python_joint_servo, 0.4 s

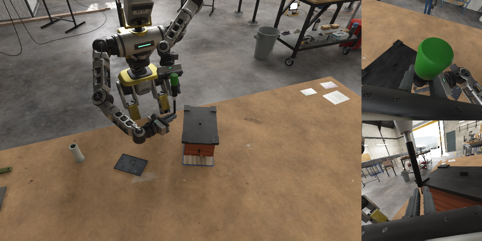R joints 60 22 -61 48 -34 84 -97, 518 -30 197, -26 96 -6, 97 26 0, 9. L joints 141 5 -128 105 -104 46 100, 524 -22 348, 78 -13 -62, -17 -99 0, 29. Torso joints 397. Base. Camera 1238 -380 960, -62 34 -71, 48 88 0
right.servo_j([1.041, 0.379, -1.062, 0.829, -0.591, 1.466, -1.696])
right.gripper.move(0.009)
left.servo_j([2.464, 0.086, -2.242, 1.828, -1.823, 0.797, 1.742])
left.gripper.move(0.029)
torso.move(0.397)
base.move(0.000, 0.000, 0.000)

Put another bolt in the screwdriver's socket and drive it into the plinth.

right.servo_j([1.134, 0.423, -1.125, 0.706, -0.737, 1.566, -1.839])
left.servo_j([2.471, 0.222, -2.221, 1.824, -1.778, 0.810, 1.575])
left.gripper.move(0.000)
